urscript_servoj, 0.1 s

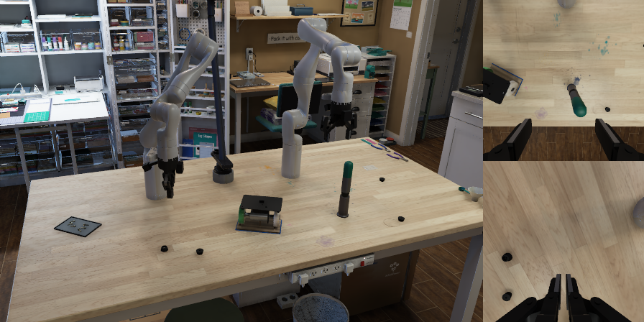R joints 66 31 89 133 -39 54 -65, 328 -317 148, 0 0 -100, -91 41 0, 7. L joints -8 11 -12 90 2 79 176, 449 316 331, 1 0 -100, 0 100 0, 85. Camera 1773 -578 891, -86 33 -39, 35 94 1
servoj([1.1535, 0.5353, 1.5617, 2.3187, -0.6888, 0.9467, -1.1340]) # right
rq_move(234) # right
servoj([-0.1368, 0.1994, -0.2113, 1.5641, 0.0428, 1.3774, 3.0651]) # left
rq_move(0) # left

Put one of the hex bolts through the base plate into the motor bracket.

servoj([0.9778, 0.4764, 1.5350, 2.3686, -0.6510, 0.8638, -0.9750]) # right
rq_move(230) # right
servoj([-0.1360, 0.2000, -0.2115, 1.5630, 0.0438, 1.3787, 3.0639]) # left
